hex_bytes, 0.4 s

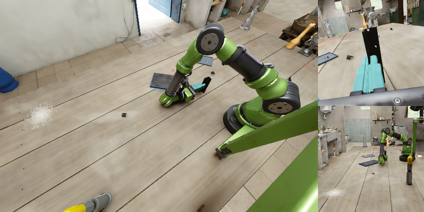R 234 473 418, 91 -1 41, 41 0 -91, 2. Camera 531, 0 85 52, 100 0 0

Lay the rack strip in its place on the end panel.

8758038028197CF818F43
